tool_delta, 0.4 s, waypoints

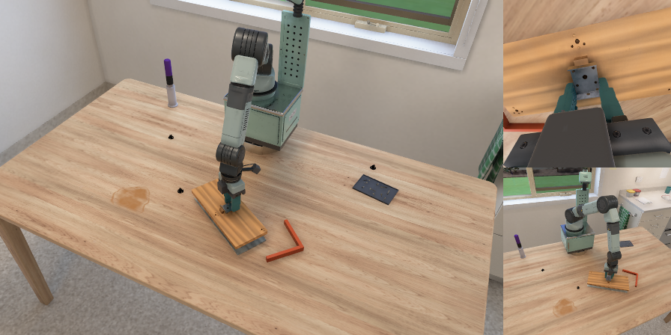R -54 1089 1050, 0 100 0, -54 0 84, 37. Camera 1160, 1 66 75, 100 -1 0

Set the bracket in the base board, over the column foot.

R500500506500500500492
